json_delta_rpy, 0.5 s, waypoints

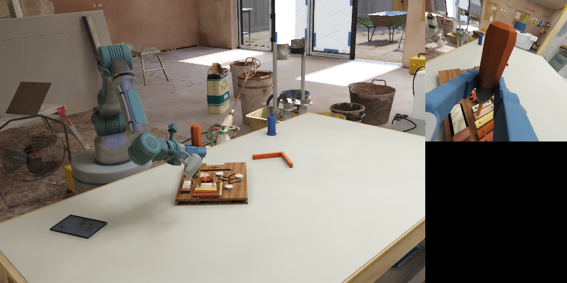R 577 33 165, -8 94 -33, 100 9 0, 33. Base. Camera 1688 -878 713, -71 62 -34, 67 74 -5

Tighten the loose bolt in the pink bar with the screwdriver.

{"arm": {"position": {"x": 0.2, "y": -0.7, "z": 3.9}, "rotation": {"roll": 0.0, "pitch": 0.1, "yaw": 0.0}, "grip": 0.22}}
